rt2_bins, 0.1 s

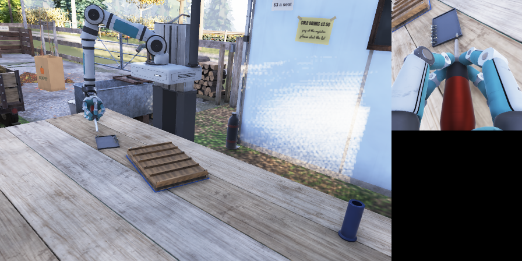R 460 -31 827, 41 83 -38, 4 -43 -90, 20, tips 0 -19 145, 18 -5 145, 10 15 145, -10 14 145, -17 -6 146. Base. Camera 1209 1268 1293, -73 -59 -34, -65 76 5

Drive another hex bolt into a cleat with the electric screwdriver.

0 130 131 127 128 128 128 246 128 128 128 128 128 128 128 128 128 128 128 128 128 128 128 128 128 128
